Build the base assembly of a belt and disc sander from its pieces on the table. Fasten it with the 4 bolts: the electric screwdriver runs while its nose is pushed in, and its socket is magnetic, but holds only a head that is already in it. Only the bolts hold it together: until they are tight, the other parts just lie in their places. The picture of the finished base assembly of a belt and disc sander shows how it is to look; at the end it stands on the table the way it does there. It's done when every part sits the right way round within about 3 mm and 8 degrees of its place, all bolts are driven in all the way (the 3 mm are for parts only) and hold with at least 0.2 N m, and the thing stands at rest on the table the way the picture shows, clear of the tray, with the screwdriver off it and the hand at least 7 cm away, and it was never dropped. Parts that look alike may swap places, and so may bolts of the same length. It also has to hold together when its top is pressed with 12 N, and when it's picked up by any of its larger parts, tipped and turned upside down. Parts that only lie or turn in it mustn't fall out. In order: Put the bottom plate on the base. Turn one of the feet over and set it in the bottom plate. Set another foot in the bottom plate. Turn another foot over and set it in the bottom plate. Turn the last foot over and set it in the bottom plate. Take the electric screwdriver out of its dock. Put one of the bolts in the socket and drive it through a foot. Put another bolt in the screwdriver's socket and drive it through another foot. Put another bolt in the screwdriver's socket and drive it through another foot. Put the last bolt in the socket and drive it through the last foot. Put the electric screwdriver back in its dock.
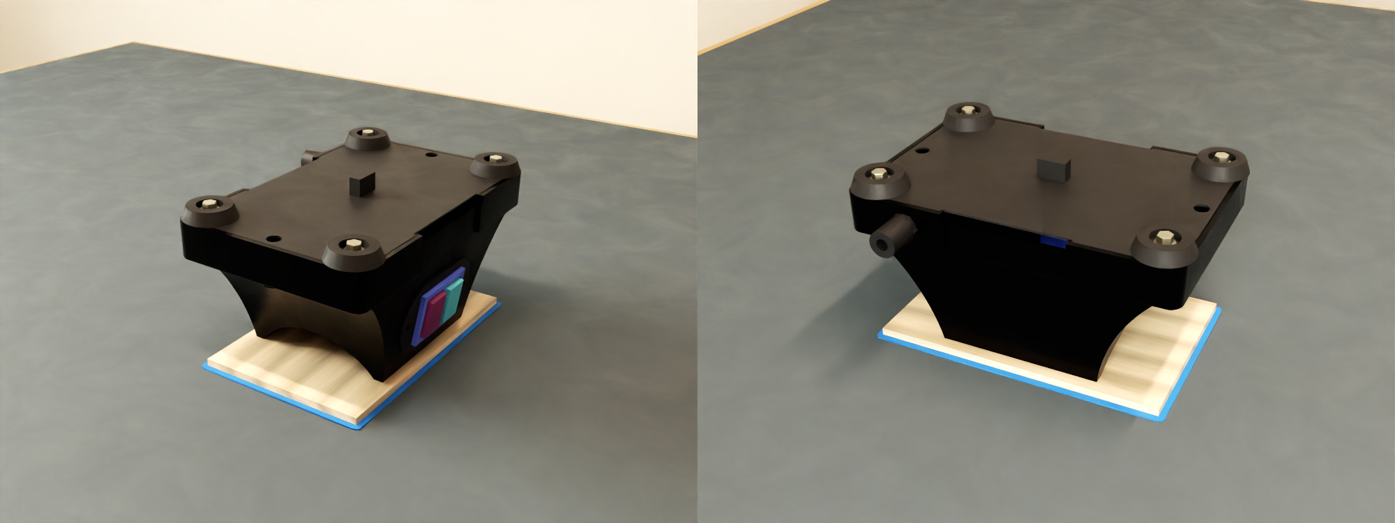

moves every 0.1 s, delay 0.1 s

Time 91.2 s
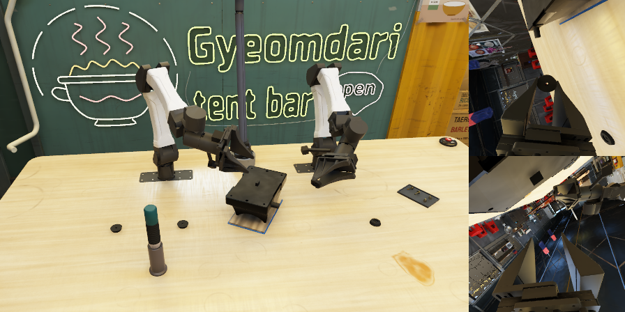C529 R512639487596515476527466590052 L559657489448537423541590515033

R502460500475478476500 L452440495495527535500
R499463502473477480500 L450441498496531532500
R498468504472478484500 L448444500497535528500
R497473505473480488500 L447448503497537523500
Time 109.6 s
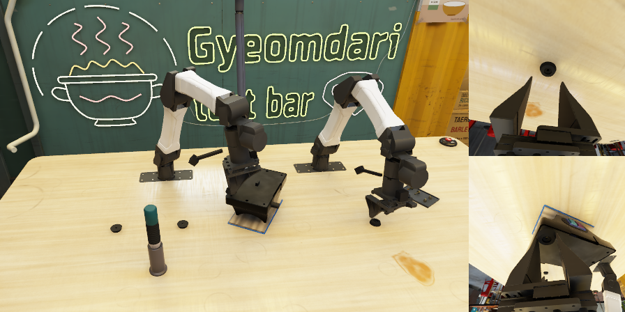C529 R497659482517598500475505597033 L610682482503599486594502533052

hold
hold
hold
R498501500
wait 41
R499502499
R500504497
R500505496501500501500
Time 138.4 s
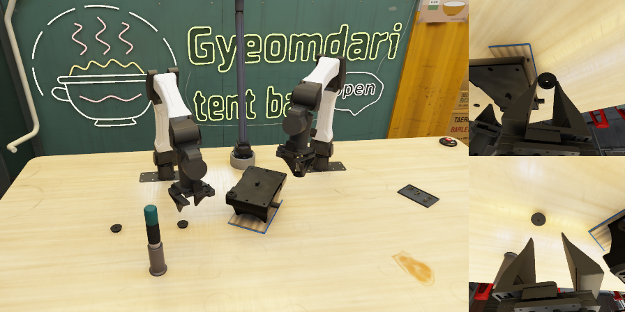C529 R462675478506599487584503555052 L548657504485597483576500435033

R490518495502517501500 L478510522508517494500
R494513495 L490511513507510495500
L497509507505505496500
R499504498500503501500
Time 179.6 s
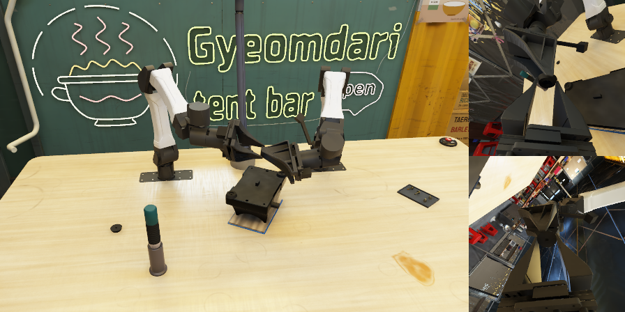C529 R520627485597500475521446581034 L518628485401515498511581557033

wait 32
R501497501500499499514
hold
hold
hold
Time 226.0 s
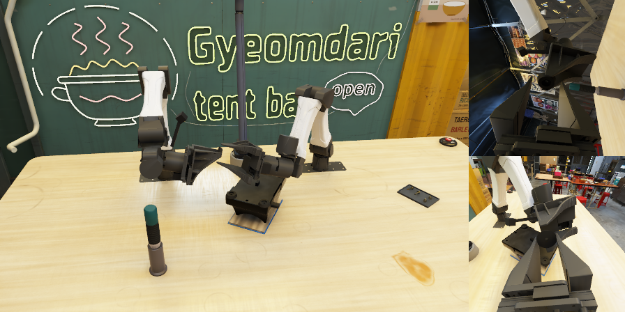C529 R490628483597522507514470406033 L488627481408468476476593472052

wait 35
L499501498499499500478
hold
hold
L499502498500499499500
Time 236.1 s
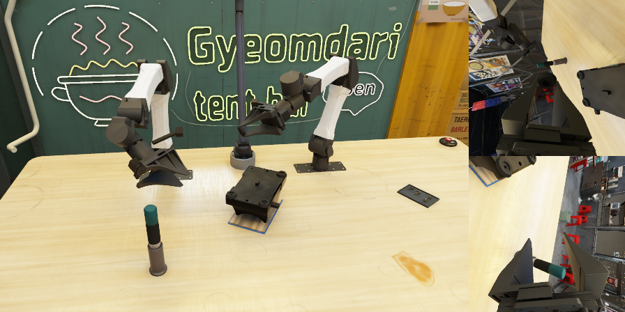C529 R465640461564556447548417470060 L505623509426542447548588503033

R473519468472497539500 L529550525515504451500
R473519468474496540500 L529549524515506452500
R472518468476496540500 L529549523515507452500
R472516468477496541500 L529550523516509453500
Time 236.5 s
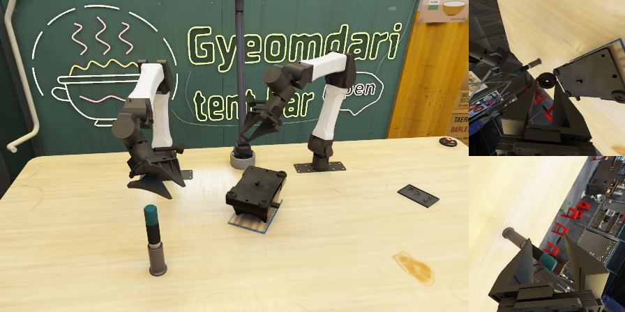C529 R460645454547560435573432491060 L507633514447573457578562509033

R471516468479496542500 L528552522516509455500
R471515470481496542500 L527552520516509458500
R471513471483496542500 L524551517515507465500
R472511474485496541500 L520544513513505472500
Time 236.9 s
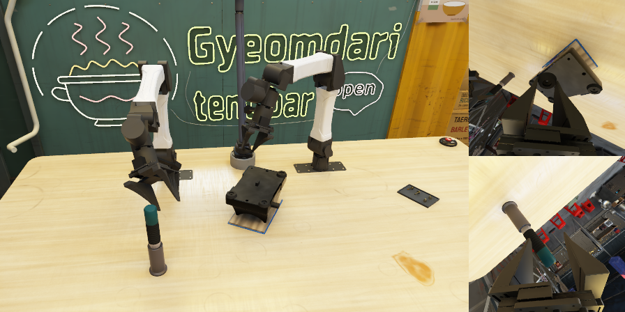C529 R454650446530561426592461505060 L510648519477594473596526509033

R475509477488496537500 L516535509510503480500
R478506481490497531500 L511524505507502487500
R482503485492498524500 L507515502504502492500
R486501489
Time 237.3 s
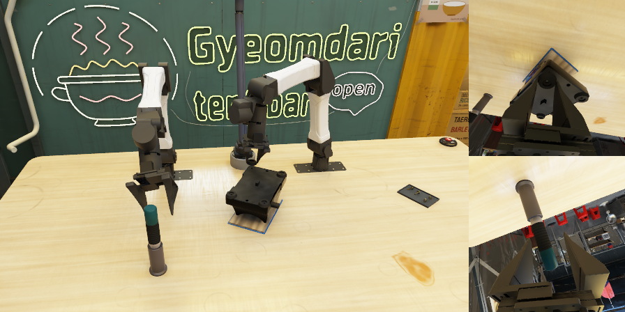C529 R449654441514560421599493512060 L514659521495599484600506508033

R490499492496500511500
L503502500
L503501500500501498500
hold
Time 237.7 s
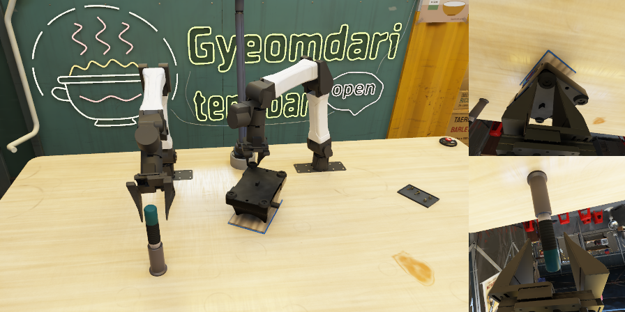C529 R447654440509559419599503513060 L514660521497599486600504507033

hold
L502501500
L502501500
hold
hold
R499499498
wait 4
R499499498
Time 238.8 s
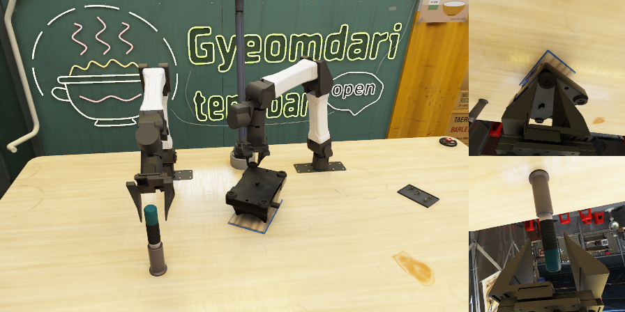C529 R447654439508558419599504513060 L514660521498599486600503507033

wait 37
L500502499
L498503498501500499500
L497504498
L496504499
hold
hold
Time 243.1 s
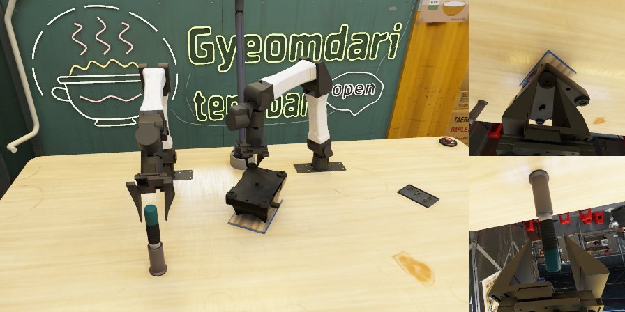C529 R447654439508558419599504513060 L514661521498599487600503507033

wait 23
L499501499
L498502498
L498503497
L498504498
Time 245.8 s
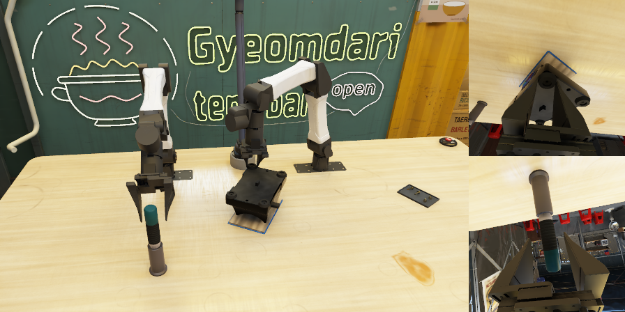C529 R447654439508558419599504513060 L513661521499599487600502507033

L498504498
hold
hold
hold
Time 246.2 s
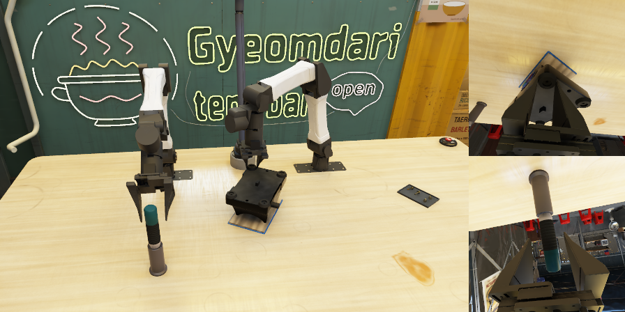C529 R447654439508558419599504513060 L513662521499599487600502508033

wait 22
L499500499
L501498501
L503496502
hold
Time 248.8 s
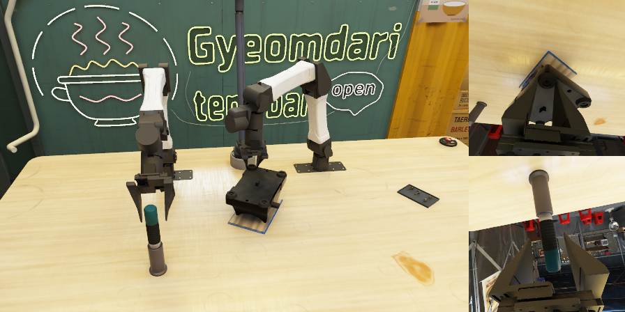C529 R447654439508558419599504513060 L513662521499599487600502507033

hold
L500501500
L499504499
hold
hold
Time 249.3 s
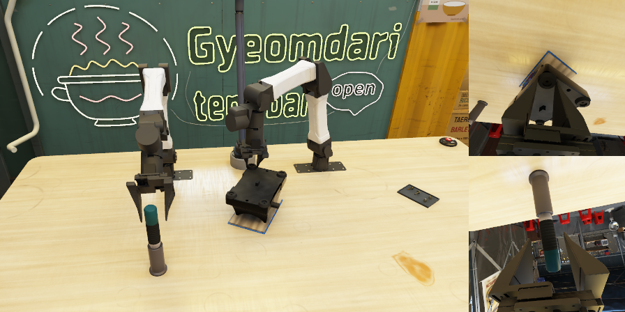C529 R447654439508558419599504513060 L514662521499599487600502508033

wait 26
L500500499
L501499499
L500501499
L498502499
hold
hold
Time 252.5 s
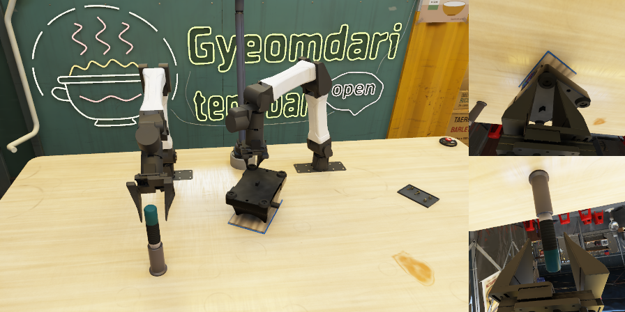C529 R447654439508558419599504513060 L514662521499599487600502508033

hold
hold
hold
hold
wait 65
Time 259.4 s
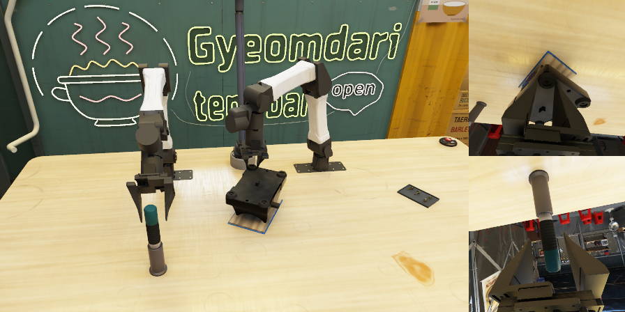C529 R447654439508558419599504513060 L514662521499599487600502508033

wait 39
L498501499500500500515
R499498496498500501500
R500498493497500500500
R501499487 L499497499500500501500
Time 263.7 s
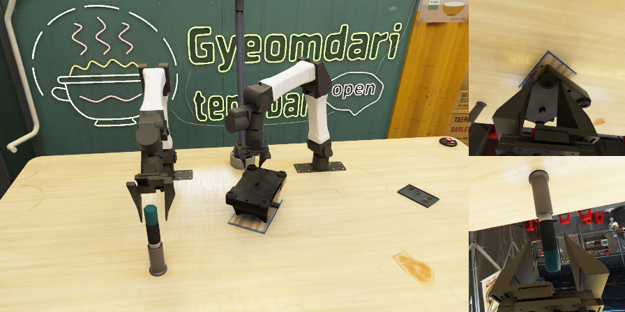C529 R447654439508558419599504513060 L513662521499599487600502508048

R502500481497500499500 L500492499499500502500
R502502477 L500482500497500505500
R503503476498500498500 L502471501494500508500
R503505478 L502466502493500509500
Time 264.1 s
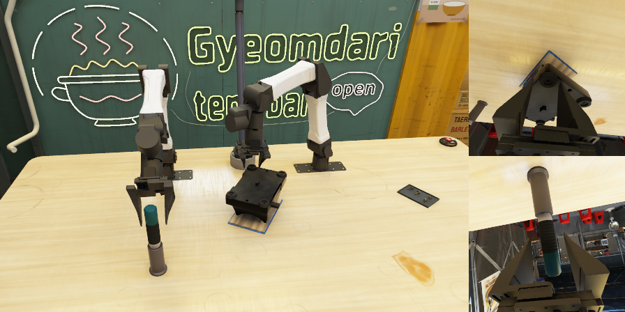C529 R447656435508558419599504512060 L513660520497599485600505508048

R503506481499500498500 L502470502494500508500
R503505485 L502479501496500506500
R502503489500500498500
R502501492
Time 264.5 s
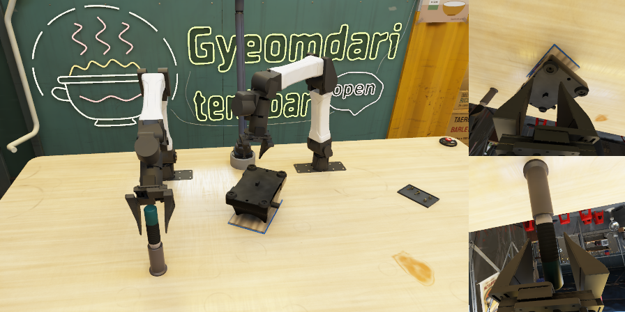C529 R447658430508558419599503512060 L514651520488597479599514507048

hold
hold
hold
hold
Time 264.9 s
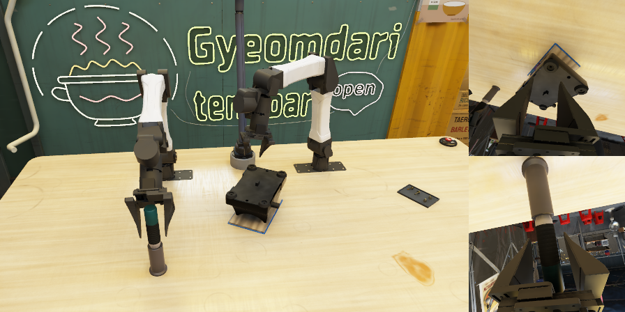C529 R448659429508558419599503512060 L514651520487597478599514507048

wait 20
R501499498499500498460
R501499498499500498460
R501499498499500498460
R501499498499500499469
hold
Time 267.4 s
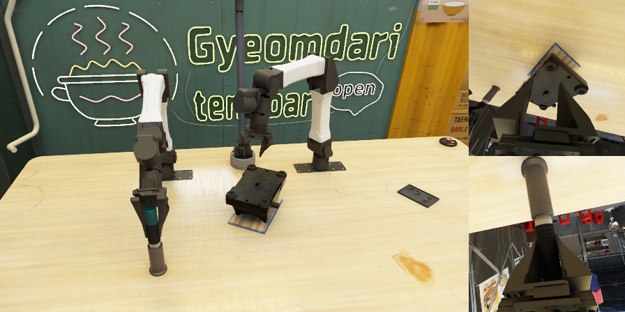C529 R448658429509558419599502513032 L514651520487597478599514507048

hold
R501495498498500499500
R502488497496500499500
R502477498492500498500
R502461500488500498500
R502447503484500498500
R502440505482500498500
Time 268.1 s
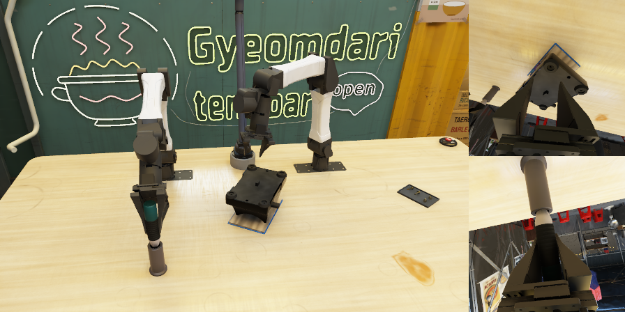C529 R448652431509554416599502513032 L514651520487597478599514507048

R501439507482501498500
R500441507483501498500
R499448505484501498500
R498458504487501499500
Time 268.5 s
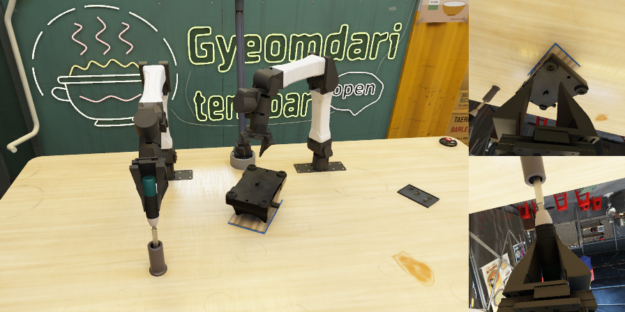C529 R448639434510543411599503513032 L514651520487597478599514507048

R498469502490501499500
R499478499
hold
hold
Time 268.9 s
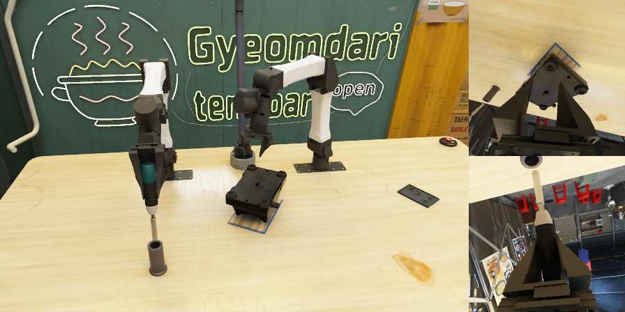C529 R448632436510538408599503512032 L514651520487597478599515507048

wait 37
L505500498500501499500
L512502494
L524504487501500497500
L535506480502499496500
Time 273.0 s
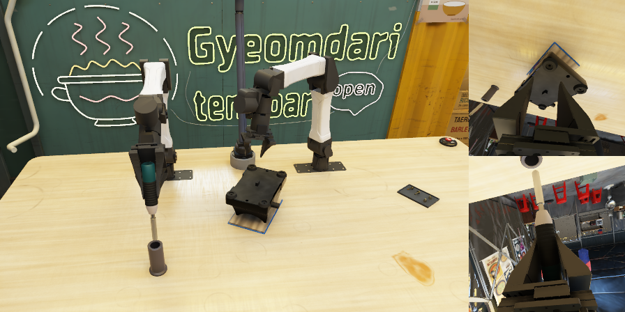C529 R448632436510538408599503512032 L516651519489597479599513509048

L544508475502497496500
L551509474503496496500
L556510474504495496500
L558510474504494496500
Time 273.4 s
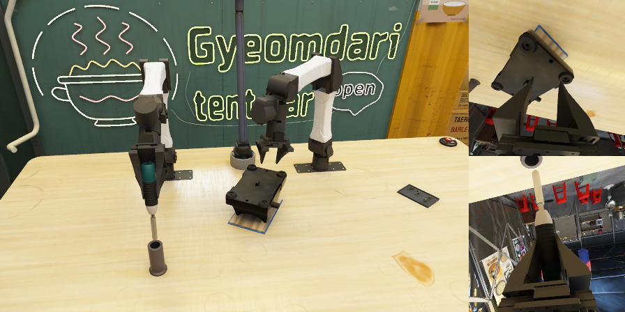C529 R448632436510538408599503512032 L531654510495598481598508517048

L558510476504493497500
L559509478504492498467
L560508480504491499500
L560508482504491499500
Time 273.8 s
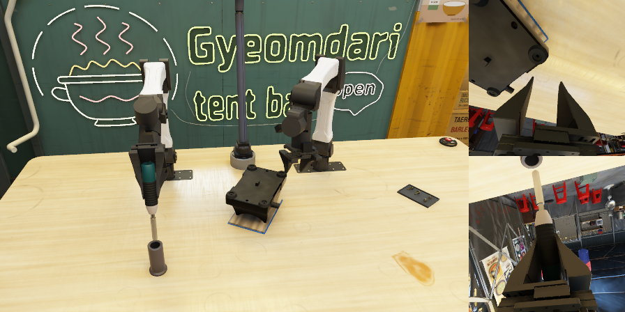C529 R448632436510538408599503512032 L550657503501599485595504530026

L560507485504490500500
L561506487504490500500
L561507488504489500500
L561509490505489501500
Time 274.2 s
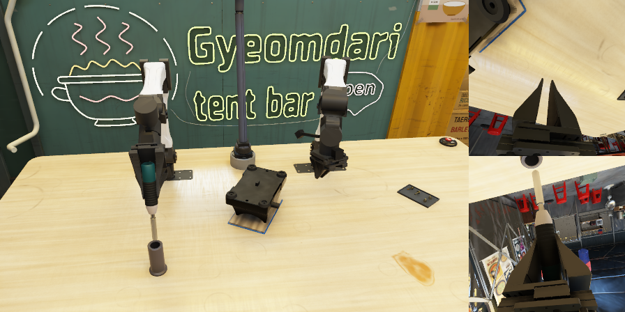C529 R448632436510538408599503512032 L567659499504599488590502543015

L562510491505489501500
L563509492504489502500
L563509495504489502500
L563508498503490502500
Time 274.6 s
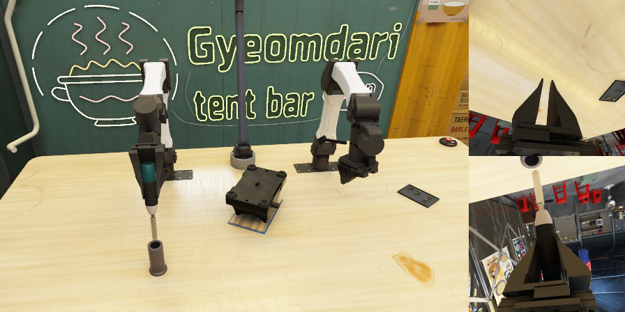C529 R448632436510538408599503512032 L587662496505600494582499557015

L563508500502490502500
L564508502502490503500
L565508503501491503500
L565509505501492503500
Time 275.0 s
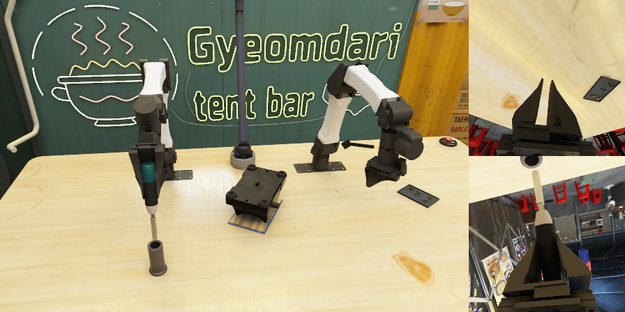C529 R448632436510538408599503512032 L610665497504600498571499570015

L564510507500493502500
L563511509499493502500
L563512511499494502500
L564512512498494501500
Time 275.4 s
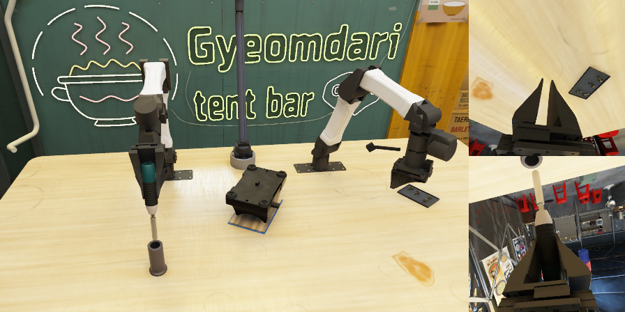C529 R448632436510538408599503512032 L627667500502600499563499577015

L564511514497495501500
L563511516497496500500
L561511519497497500500
L558511520497498499500
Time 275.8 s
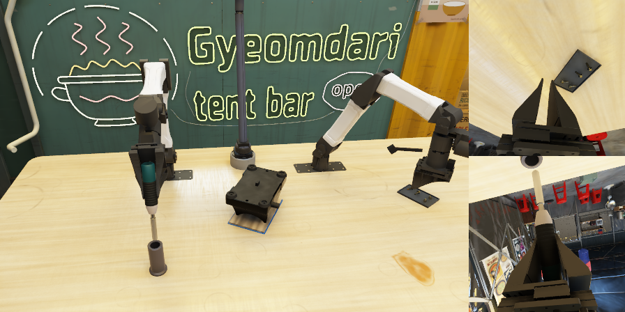C529 R448632436510538408599503512032 L649671506502600497555501583015

L551509520497499499500
L542507517497500499500
L531505513497501499500
L520504509498501499500
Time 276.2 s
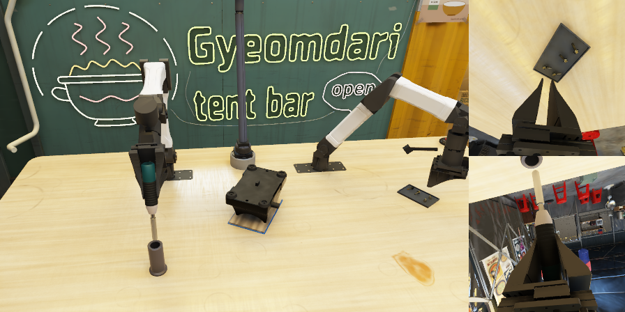C529 R448632436510538408599503512032 L664673512504600496552502586015

L511503505498501500500
hold
L503501499
hold
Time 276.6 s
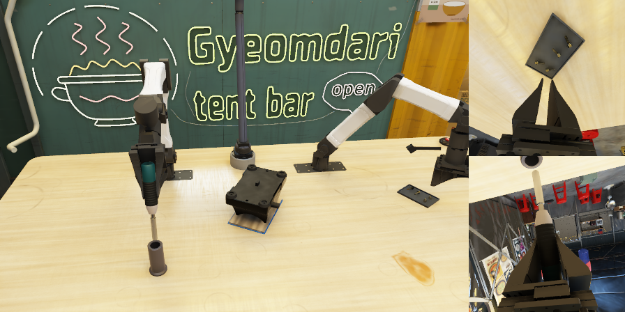C529 R448632436510538408599503512032 L666674514504600495551502586015

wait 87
L501501499500504500500
L501502499500508499500
L500503500500517498500
L499504501500525498500
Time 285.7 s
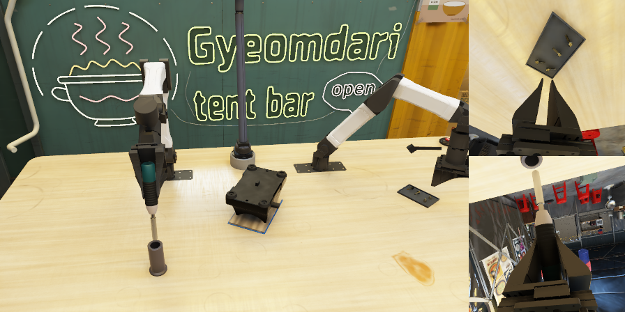C529 R448632436510538408599503512032 L666674514504600495554502584015

L498504502500534497500
L499503502500540496500
L500503503501544496500
L501504503501546496500
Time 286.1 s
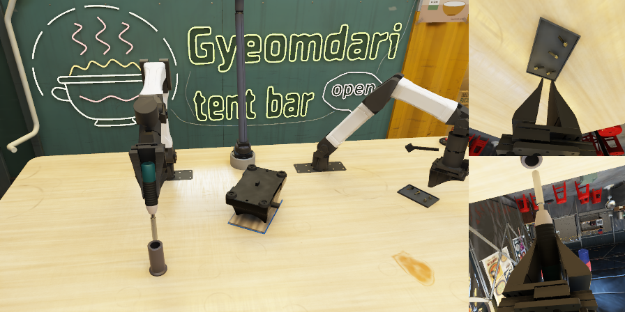C529 R448632436510538408599503512032 L664676515503600495575501567015

L502504504501547495500
L502504504501547495500
L502504504501548495500
L503505504501548496500
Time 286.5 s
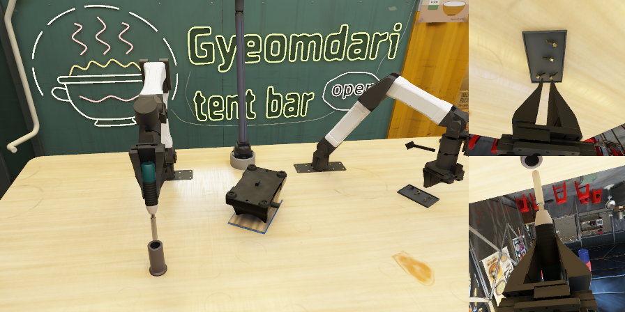C529 R448632436510538408599503512032 L662677516503600495595499532015

L503505503501548496500
L503505503501548496500
L503505503501548496500
L503505503501548495500
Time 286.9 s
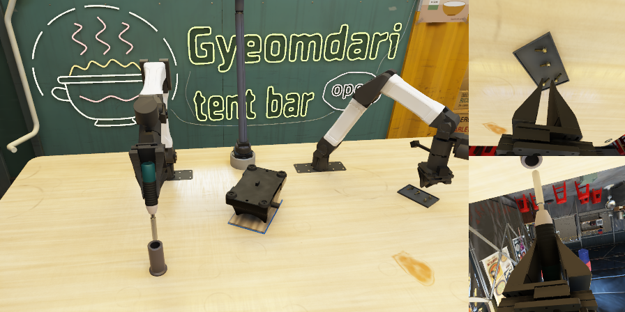C529 R448632436510538408599503512032 L660679518502600496599497490015

L503505502501548495500
L503504501501548495500
L503504500501548495500
L503504499501547495500
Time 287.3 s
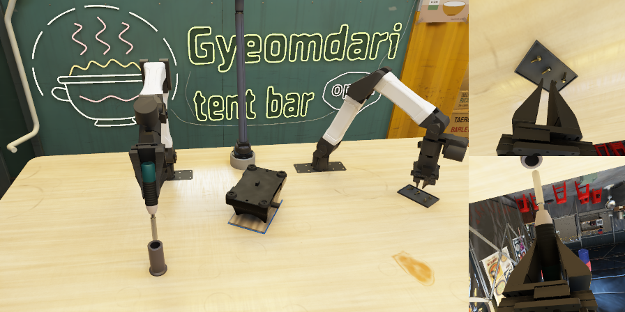C529 R448632436510538408599503512032 L659681520502600496587496451015

L503503499501543496500
L504502498501538496500
L505501498500530496500
L504501497500523497500
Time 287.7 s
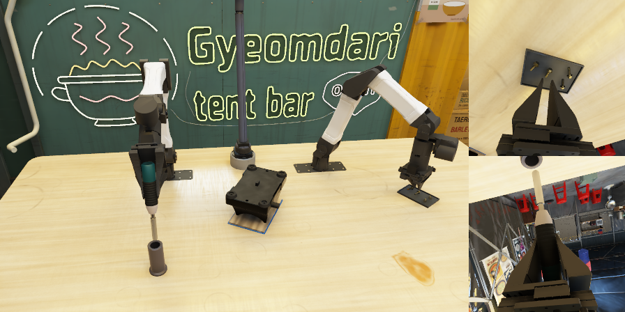C529 R448632436510538408599503512032 L658683521502600496563496422015

L504500497500515497500
hold
L504499498
hold
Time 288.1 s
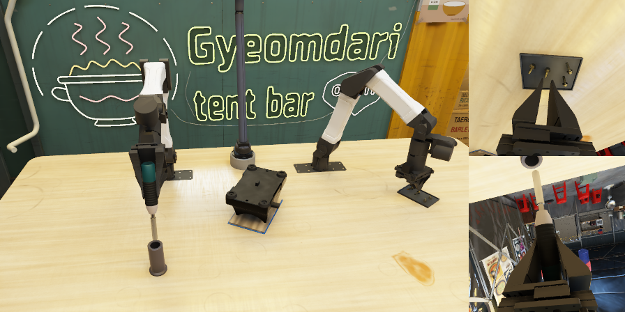C529 R448632436510538408599503512032 L658683521503600496551495414015

hold
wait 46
L502499500
L501502500
L501505501501501500500
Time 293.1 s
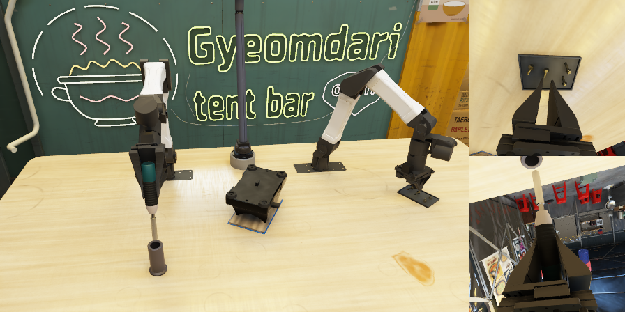C529 R448632436510538408599503512032 L658683520504600496550495414015

L500510501502500502500
L501513501503500503500
L501514501503500504500
L501511501502500503500
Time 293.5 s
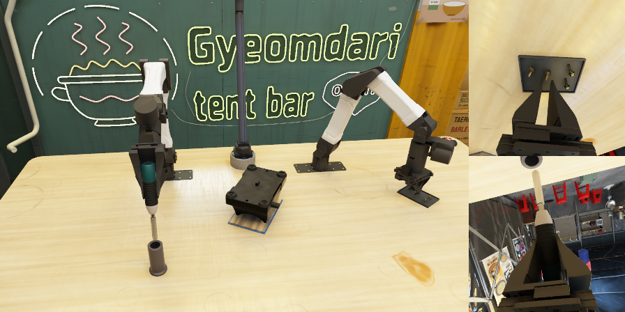C529 R448632436510538408599503512032 L658686521501600498550498414015

L501508502
L500505501501500502500
hold
L500502500
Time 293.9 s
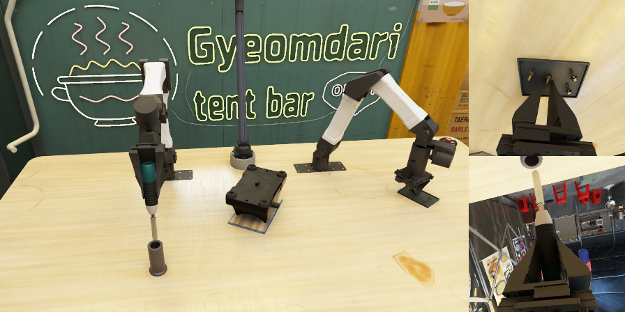C529 R448632436510538408599503512032 L658688521499600499551500414015

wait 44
L500501500
L500502499
L500503499500501500495
hold
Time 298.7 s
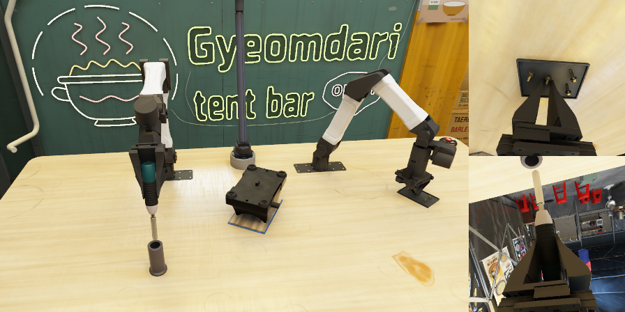C529 R448632436510538408599503512032 L658689521499600500551501414014

L501502498500501500500
hold
L501502498500501500491
hold
